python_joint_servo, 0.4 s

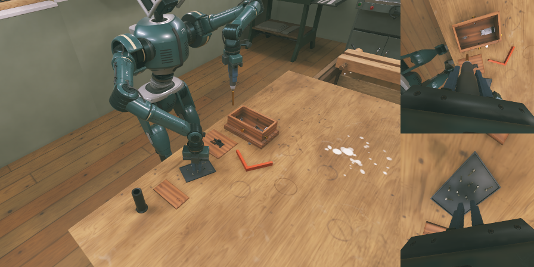R joints 87 38 -124 85 -89 55 -81, 481 -241 40, -1 0 -100, 78 63 -1, 16. L joints 116 30 -103 108 -70 86 -45, 406 92 332, 2 5 -100, 87 -49 -1, 35. Torso joints 430. Base. Camera 1064 -765 905, -55 53 -65, 72 70 -5
right.servo_j([1.524, 0.668, -2.162, 1.491, -1.553, 0.959, -1.418])
right.gripper.move(0.016)
left.servo_j([2.026, 0.516, -1.795, 1.878, -1.225, 1.506, -0.781])
left.gripper.move(0.035)
torso.move(0.430)
base.move(0.000, 0.000, 0.000)

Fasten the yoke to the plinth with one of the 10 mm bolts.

right.servo_j([1.506, 0.659, -2.162, 1.473, -1.557, 0.947, -1.426])
right.gripper.move(0.013)
left.servo_j([2.027, 0.516, -1.794, 1.877, -1.223, 1.508, -0.781])
left.gripper.move(0.000)
